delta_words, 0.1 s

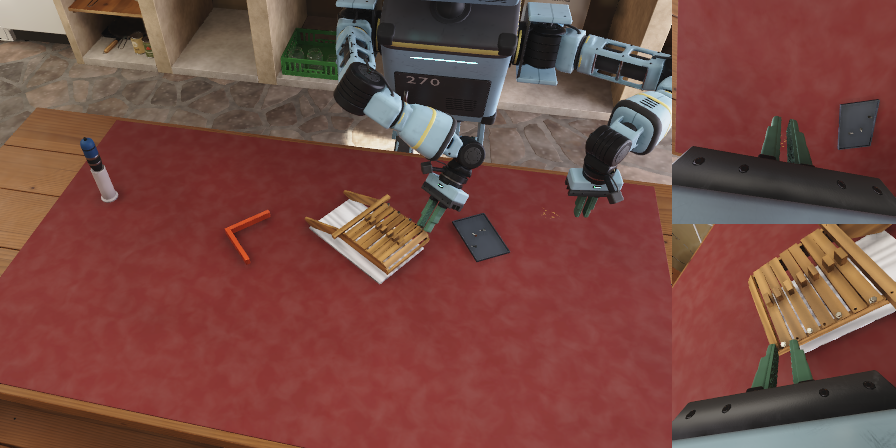R 191 1149 1041, -48 75 -45, -51 18 84, 18. L 562 1088 1020, -1 100 1, -100 -1 7, 10. Base. Camera 1241, -2 74 67, 100 3 0

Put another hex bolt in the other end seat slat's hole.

R up 1 close 2 L right 0 B500500500
